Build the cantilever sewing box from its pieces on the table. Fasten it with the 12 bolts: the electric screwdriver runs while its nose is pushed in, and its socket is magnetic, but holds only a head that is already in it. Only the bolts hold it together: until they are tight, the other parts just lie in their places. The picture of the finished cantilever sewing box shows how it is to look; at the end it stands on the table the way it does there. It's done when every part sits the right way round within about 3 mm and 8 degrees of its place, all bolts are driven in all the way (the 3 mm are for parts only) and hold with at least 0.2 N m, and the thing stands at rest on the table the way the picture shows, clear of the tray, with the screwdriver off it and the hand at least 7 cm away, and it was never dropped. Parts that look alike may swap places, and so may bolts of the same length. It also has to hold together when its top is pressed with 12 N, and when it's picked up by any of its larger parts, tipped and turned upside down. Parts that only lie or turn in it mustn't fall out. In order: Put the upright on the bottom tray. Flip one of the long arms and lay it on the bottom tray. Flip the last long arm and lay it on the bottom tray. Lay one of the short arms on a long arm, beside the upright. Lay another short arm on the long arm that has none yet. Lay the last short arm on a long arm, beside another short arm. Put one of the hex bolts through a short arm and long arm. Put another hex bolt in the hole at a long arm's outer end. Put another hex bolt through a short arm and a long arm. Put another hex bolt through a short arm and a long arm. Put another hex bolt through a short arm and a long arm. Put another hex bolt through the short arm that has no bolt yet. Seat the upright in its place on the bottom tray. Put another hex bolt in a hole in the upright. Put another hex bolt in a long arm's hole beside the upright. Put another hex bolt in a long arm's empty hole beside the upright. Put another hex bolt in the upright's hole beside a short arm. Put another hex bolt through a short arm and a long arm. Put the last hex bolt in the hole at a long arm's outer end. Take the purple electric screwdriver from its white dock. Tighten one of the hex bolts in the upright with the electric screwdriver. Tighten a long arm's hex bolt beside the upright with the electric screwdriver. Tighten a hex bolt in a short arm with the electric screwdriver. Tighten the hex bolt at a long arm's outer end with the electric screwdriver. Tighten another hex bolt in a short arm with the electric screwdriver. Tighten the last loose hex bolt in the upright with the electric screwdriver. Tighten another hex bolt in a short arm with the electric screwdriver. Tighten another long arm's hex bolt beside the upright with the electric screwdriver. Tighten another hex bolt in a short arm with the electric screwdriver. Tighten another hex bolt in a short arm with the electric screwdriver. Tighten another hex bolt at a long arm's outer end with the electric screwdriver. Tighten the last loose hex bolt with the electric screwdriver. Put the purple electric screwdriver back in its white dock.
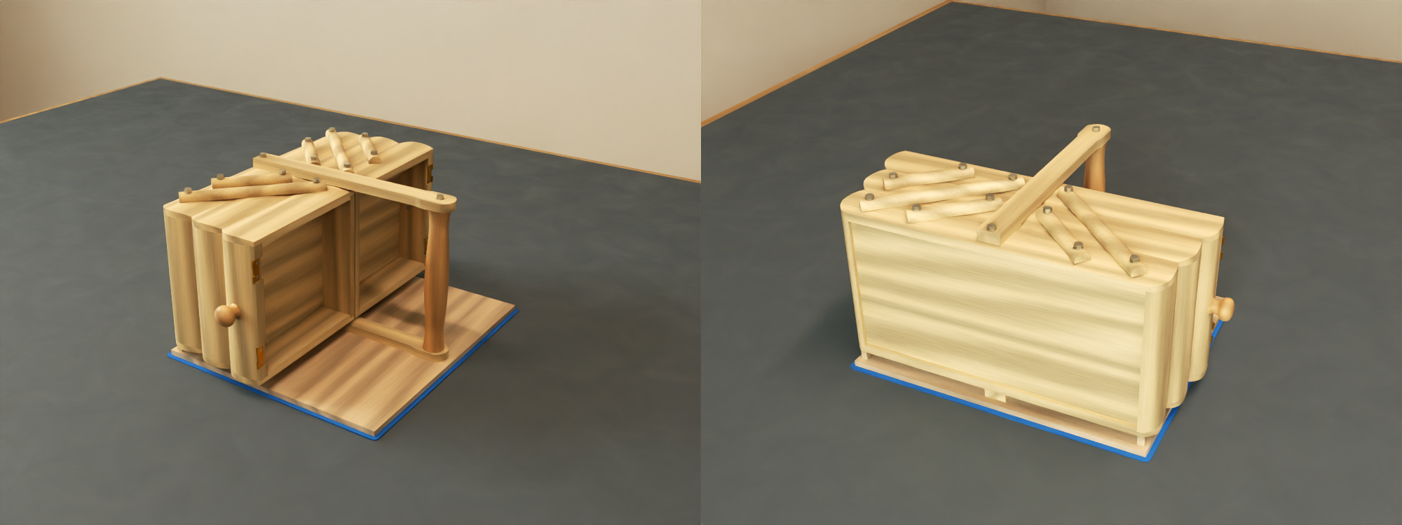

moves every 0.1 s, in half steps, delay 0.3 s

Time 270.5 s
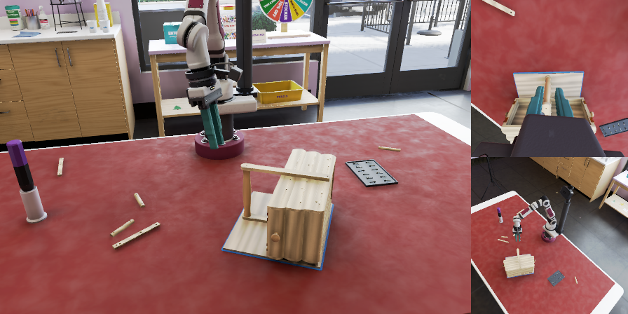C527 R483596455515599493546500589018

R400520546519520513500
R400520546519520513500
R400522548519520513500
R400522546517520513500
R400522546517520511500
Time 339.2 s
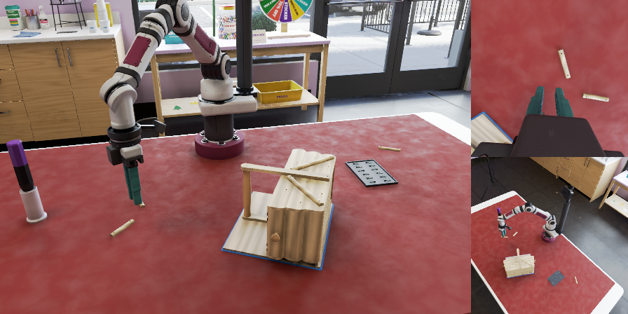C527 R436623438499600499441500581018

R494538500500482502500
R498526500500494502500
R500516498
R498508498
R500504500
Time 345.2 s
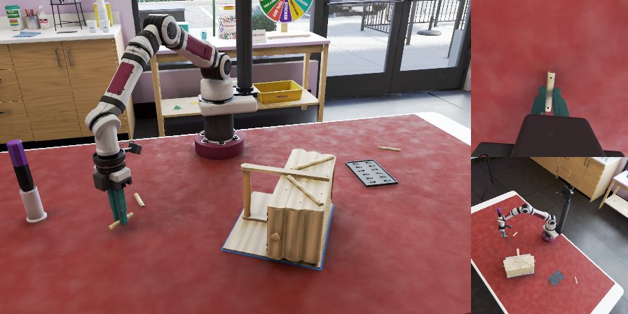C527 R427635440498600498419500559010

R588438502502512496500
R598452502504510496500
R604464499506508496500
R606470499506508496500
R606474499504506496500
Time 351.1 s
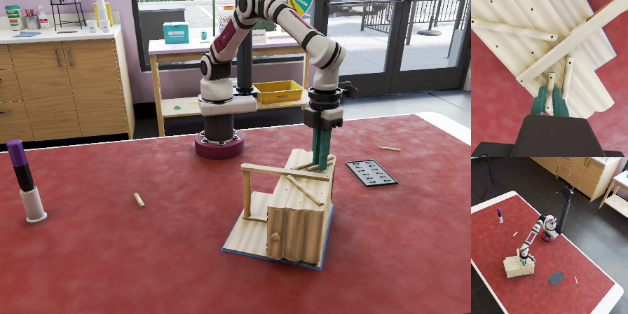C527 R545605442500600500453500588010

R500504500
R500504500
hold
hold
hold
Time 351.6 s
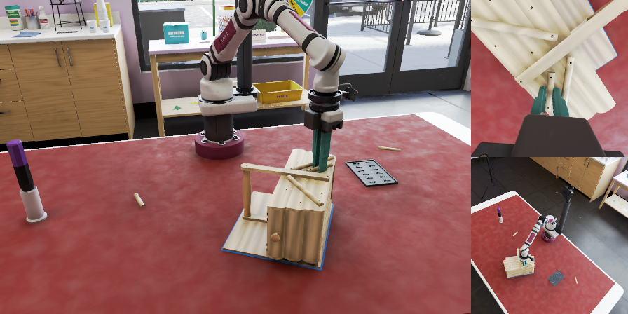C527 R545607442500600500453500588010

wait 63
R500502500500500500515
R500502500500500500504
hold
hold
hold
R500492500
R498474500498500498500
R484452505494506496500
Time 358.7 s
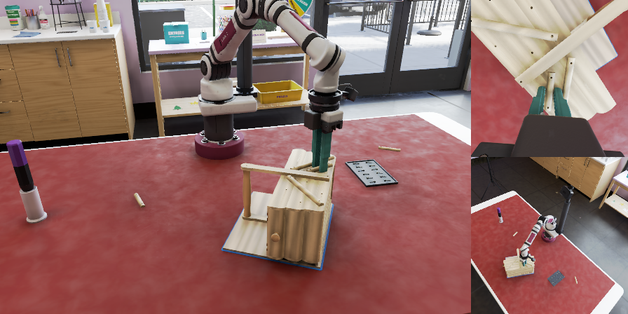C527 R545607442500600500453500588014

R466438509490512494505
R441446515492520496500
R413470522498526500500
R399494528502530502500
R397510531504532502500
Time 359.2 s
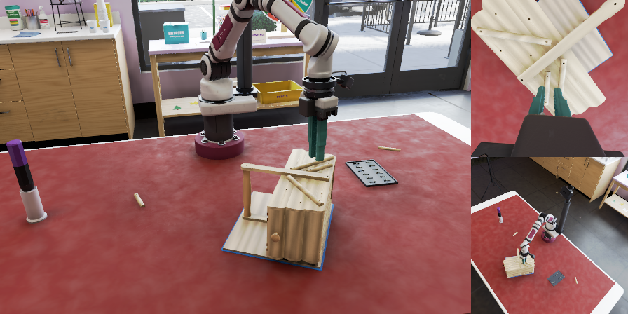C527 R542598443502600495457505590014

R395518531506534504500
R393522529506536504500
R393524527504536504500
R391524527504538502500
R393522527502540502500
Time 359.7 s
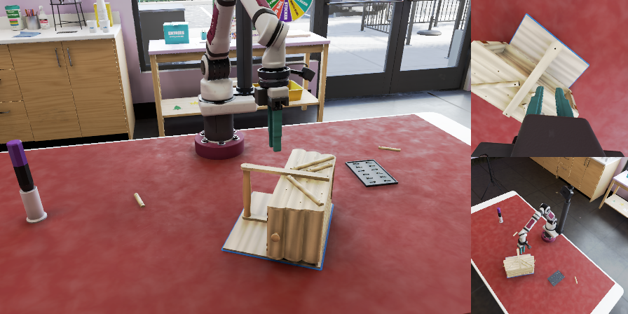C527 R517596449502600495482505598019

R395518527502542502500
R397518527502542504500
R397520527500544504500
R395522527498544502500
R393524525498546502500
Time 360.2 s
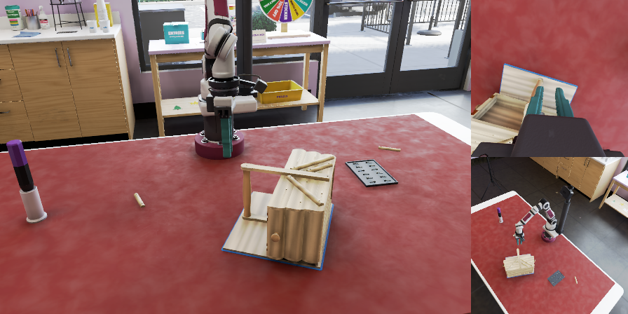C527 R490602456501600497516503599019

R393524525498546504500
R393524525498546504500
R395528527496546504500
R395532529496544504500
R401544528500542502500
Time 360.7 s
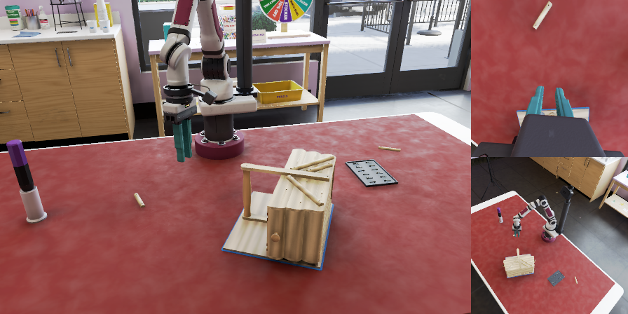C527 R462608462499600495553504585019

R413560522504538500500
R435576515506532500500
R456586512506524500500
R474582507506518498500
R486568505506512498500
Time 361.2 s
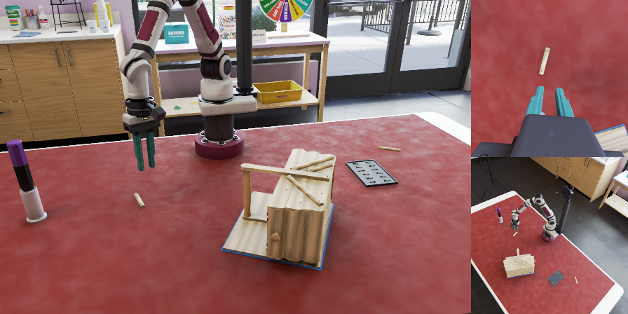C527 R436618468498600495581504559019

R494548502
R496530500
R498518500
R500514500
hold
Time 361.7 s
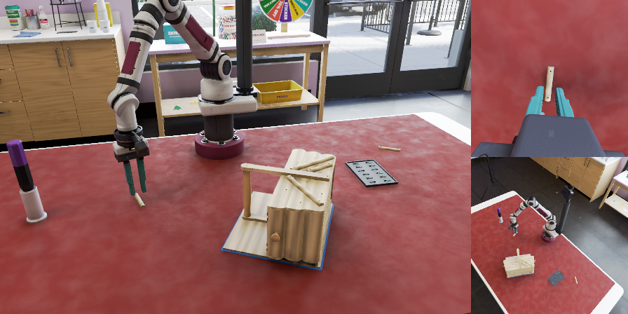C527 R430637470500600501588499547019

hold
R500500500
hold
hold
hold
hold
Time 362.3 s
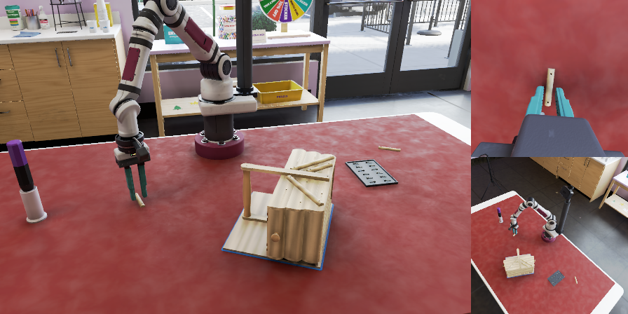C527 R430640470500600501588500547019

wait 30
R498502500
R498506502500502500500
R498510502
R500512502
R500510502
R500508502
R498506500500500500481
hold
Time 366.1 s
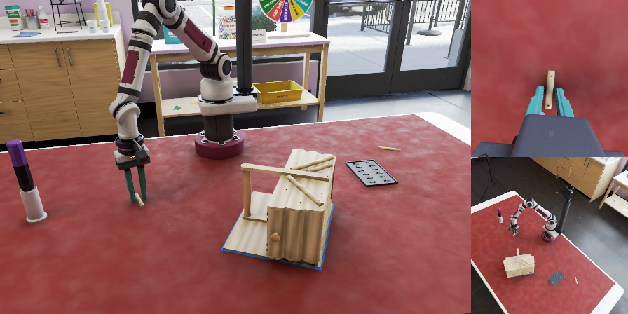C527 R429642470500600501589500546019

hold
hold
hold
hold
hold
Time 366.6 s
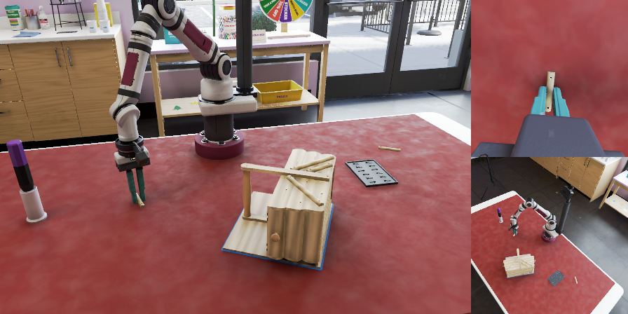C527 R429643470500600501589500546010

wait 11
R502496500
R502478500500502500500
R504456500500504500500
R510434496498508502500
R520418491498510502500
R535412482498506502500
R553416476
R573430469502496498500
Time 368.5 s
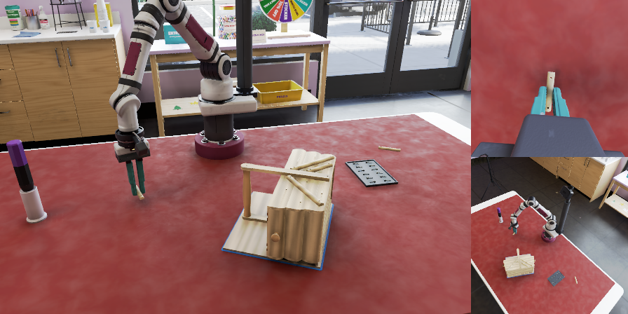C527 R430634470499600499590501544010

R584444462504492498500
R592460458506490498500
R596470456506490496500
R598472454506490496500
R598472452506490496500
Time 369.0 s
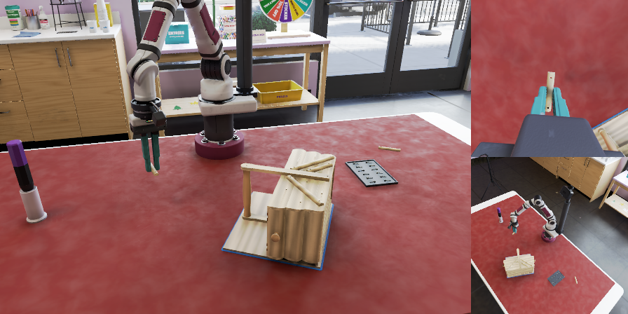C527 R445614463497600499590503544010

R600472450504492498500
R600474450502494498500
R602474451502496498500
R602474451502496500500
R602472451
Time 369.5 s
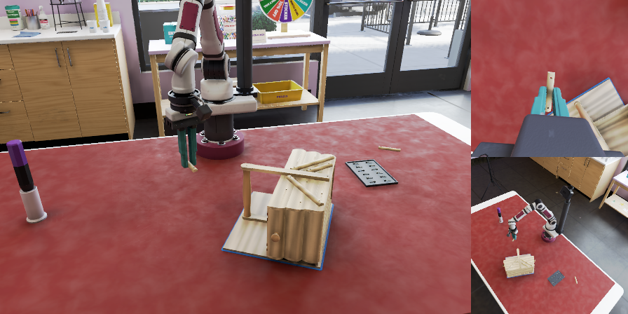C527 R470607451498600505586500551010

R602470451496500498500
R600470452
R600472454494504496500
R600474454494506496500
R600476452492506496500
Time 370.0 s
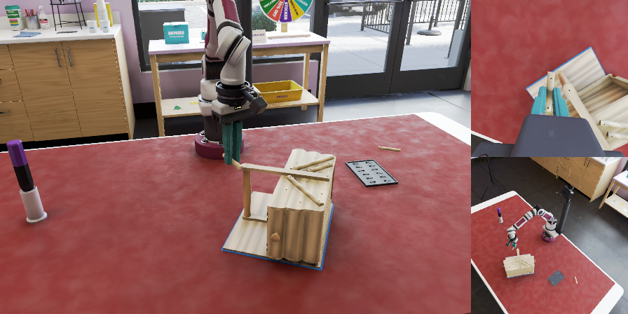C527 R496599439496600506585500553010

R598482452492508494500
R592492454492508492500
R580514460494510494500
R567532467498510496500
R545546478502512498500
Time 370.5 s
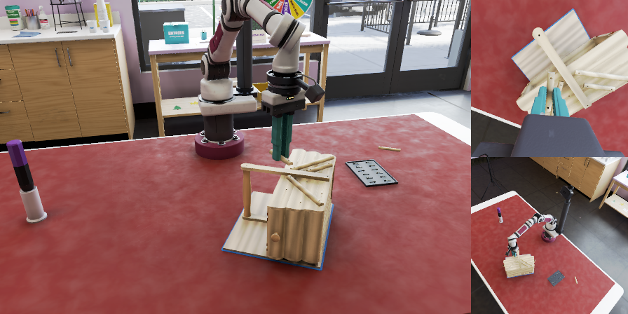C527 R522592428499600501587501549010

R526550489504512498500
R512540495
R504526498
R502516500
R500512502
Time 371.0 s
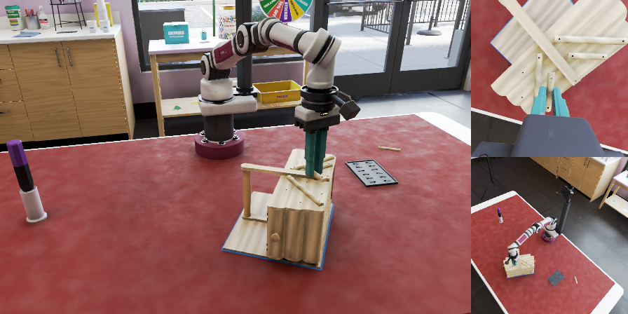C527 R536600421501600501591499540010

R500508502
R500506500
hold
hold
hold
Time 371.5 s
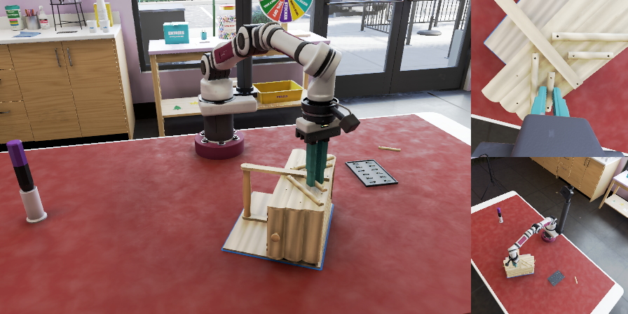C527 R537604422501600501592498540010

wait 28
R498502502
R498504504
R498506502
R500506500
R500506500
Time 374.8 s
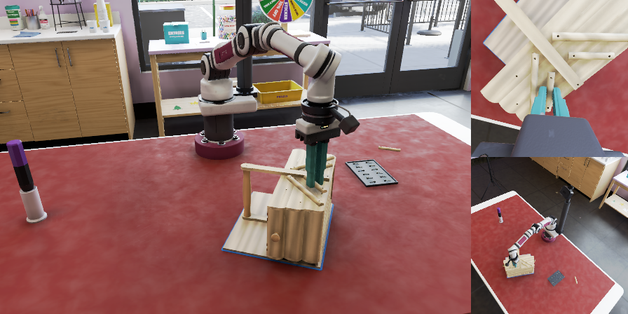C527 R537605422502600501592498540010

R500506500
hold
R500504500
hold
hold
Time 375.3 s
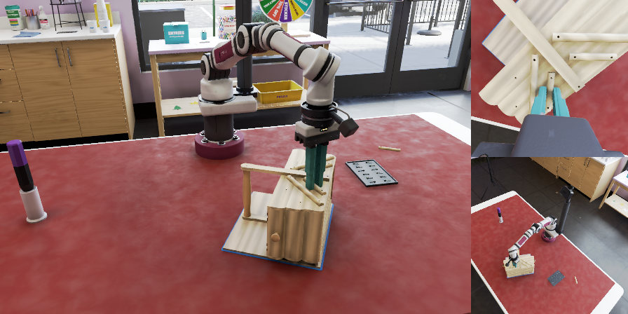C527 R537606422501600501592498540010

hold
hold
hold
hold
hold
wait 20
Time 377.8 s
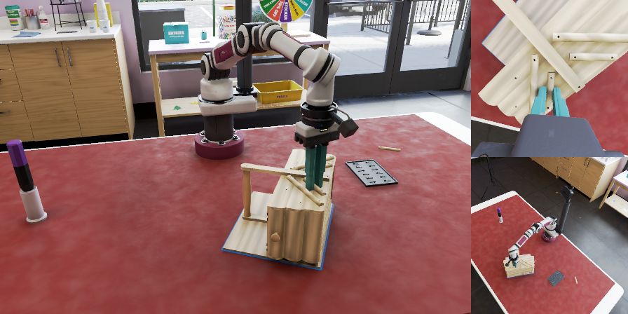C527 R537607422501600501592498540010

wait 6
R500502500502500500514
R500502500502500500504
R500502500500500500500
hold
hold
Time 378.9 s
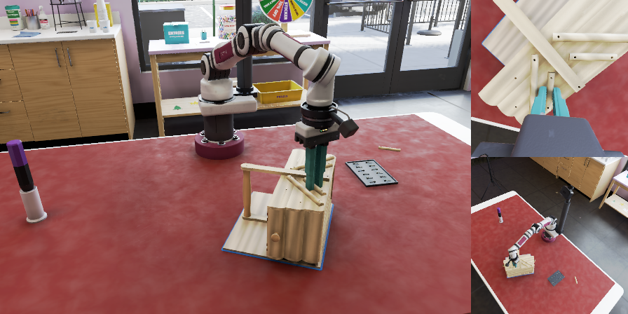C527 R537607422501600502592498540010

hold
R500498500
R500482500498496500500
R504462504496488500500
R515446517496472500500
R526442535494454500505
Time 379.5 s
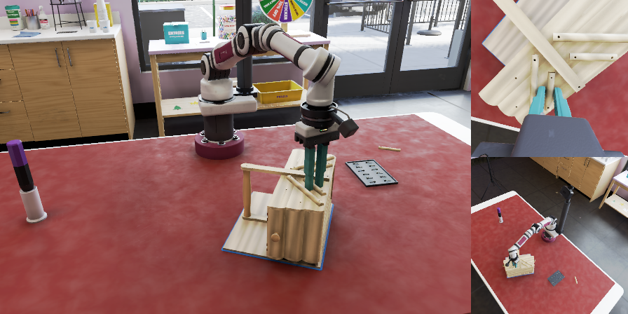C527 R536606422501600501592498540014

R542456552496442500500
R553478566502438504500
R557500572504436506500
R557514574506434506500
R555518572506434504500
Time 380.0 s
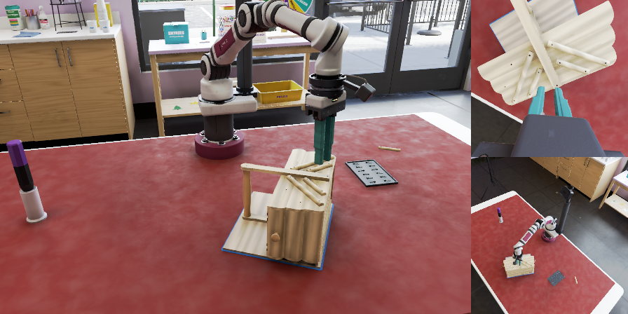C527 R544594430501600497572501570019

R553518572506434504500
R551520572506436504500
R553518572504436502500
R555518570504434502500
R555518568504434502500
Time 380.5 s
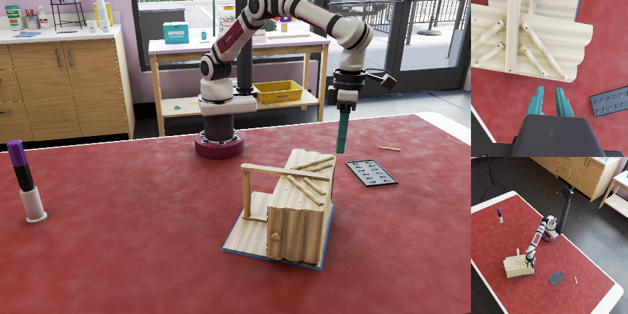C527 R558598449496600500521501598019

R555520568504436502500
R555518570504436500500
R553518570502436500500
R555518570502436500500
R555520568502436498500
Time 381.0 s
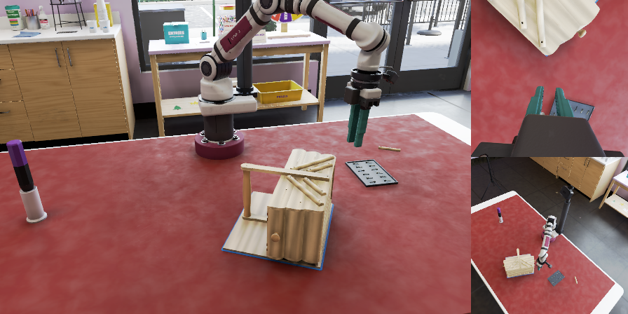C527 R573603467494600499463498593019

R555522566502436498500
R555522568500434498500
R555520570500434498500
R555520570500436496500
R557520570500436496500
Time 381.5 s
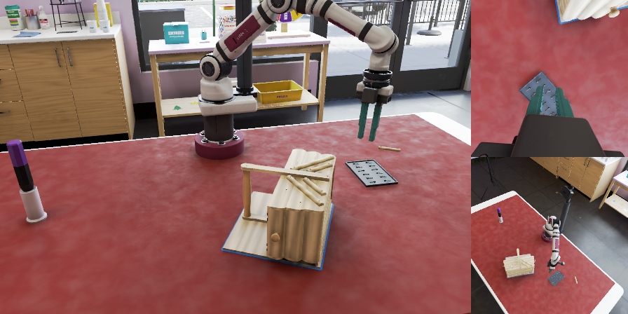C527 R587608486495600496417498556019

R557520570498436496500
R557518572498436494500
R557518570498436494500
R557518570498436494500
R559520571496436492500
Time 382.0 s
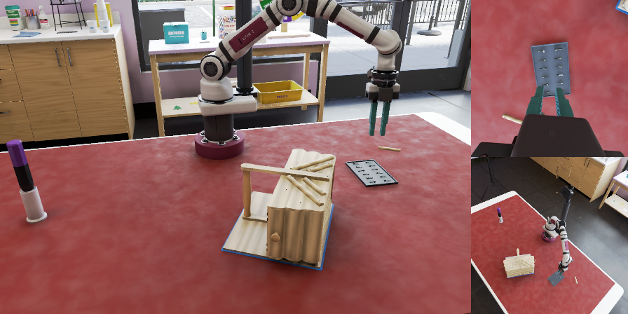C527 R601613506500600492400500500019

R559522573496436492500
R561526573494434492500
R557534572494436492500
R555548566494438494500
R549562558494440496500
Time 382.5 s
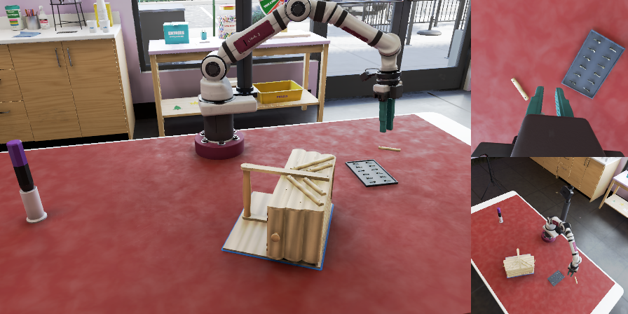C527 R616619525509599491417503445019

R534566541496450498500
R519562521496462498500
R508546508498478500500
R504530500
R502518498
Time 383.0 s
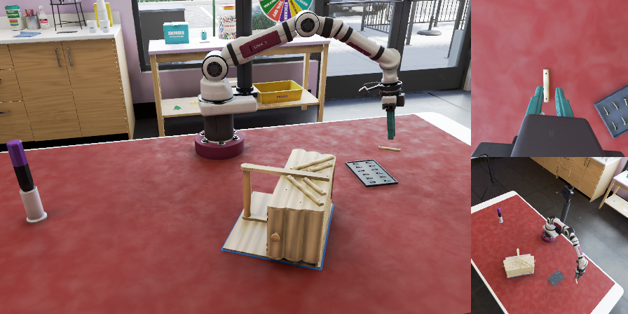C527 R626633540516598492455500411019

R500514500500500498500
hold
hold
hold
hold
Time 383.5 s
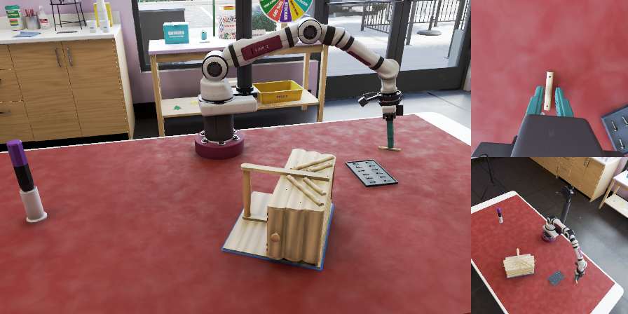C527 R627639540517598492461499408019

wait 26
R500502500
R500508500
R498512502
R498512502
R498510502
R500508500
R500506500502500500481
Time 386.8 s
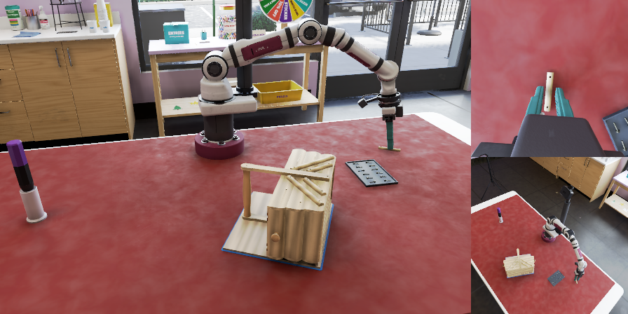C527 R627641540517598492461499408019

R500504500
hold
hold
hold
hold
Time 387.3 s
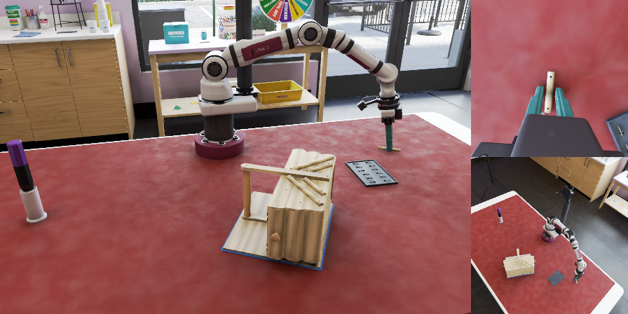C527 R626642541517598493461500408013

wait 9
R500498500
R500480500
R498460494
R489440482
R475432467
R456432448500504504500
